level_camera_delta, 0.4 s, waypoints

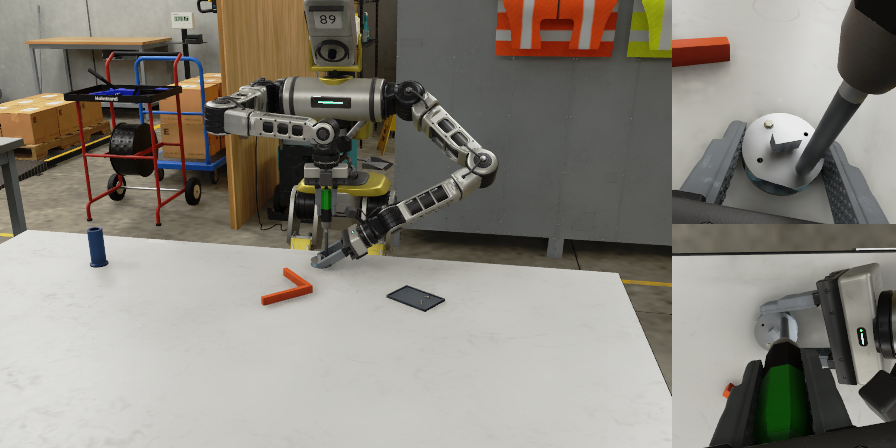R -30 550 1681, -1 100 0, 100 1 0, 27. L -41 681 1666, -86 50 -4, -4 1 100, 55. Base. Camera 697, 0 33 94, 100 1 0

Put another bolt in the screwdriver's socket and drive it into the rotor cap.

R500508500500500499473 L500500500500500500490 B500500500
